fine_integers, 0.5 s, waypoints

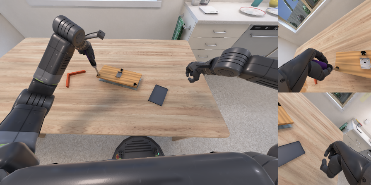R 432 -299 162, 0 0 -100, 100 0 0, 1, tips 17 35 106, 18 59 107, 6 43 74, -10 40 66, -21 39 60. L 577 239 201, -1 7 -100, -97 -26 0, 19, tips 23 -30 123, 23 -62 125, 6 -65 125, -11 -43 56, -22 -42 51. Base. Head -3 53. Camera 105 -6 560, 53 -3 -84, -6 -100 0
43235,-29944,16239,-22217,-22158,40,125,1747,3482,10624,1827,5884,10748,607,4331,7414,-953,4031,6552,-2143,3933,5967,57669,23946,20062,-24524,18876,839,1859,2316,-3007,12314,2290,-6246,12456,635,-6487,12470,-1081,-4337,5589,-2215,-4178,5078,0,0,0,-590,9224

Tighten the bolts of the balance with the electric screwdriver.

43305,-29932,16239,-22214,-22156,50,129,1755,3495,10605,1809,5902,10746,613,4322,7346,-952,4039,6507,-2133,3934,5977,57615,24076,20212,-24564,18907,1084,432,710,-5110,11516,2186,-5279,12171,654,-5334,12022,-1029,-4289,5568,-2174,-4177,5085,-3,1,2,-592,9224
